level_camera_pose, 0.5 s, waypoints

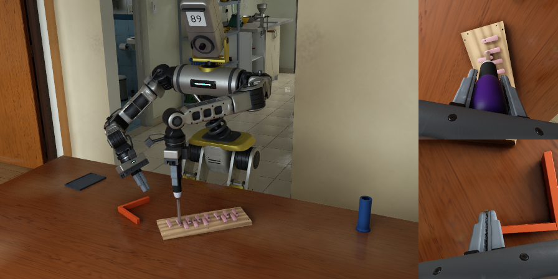R -254 758 1643, 48 84 -26, -69 18 -70, 2. L -120 645 1460, 0 100 0, 20 0 98, 34. Base. Camera 829, -1 33 94, 100 2 0
R436690661548584474431518430002 L470661615500600500520500598034 B500500500

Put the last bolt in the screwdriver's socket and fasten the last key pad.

R464690648561572467442512419003 L470663615500600500519500598024 B499500500
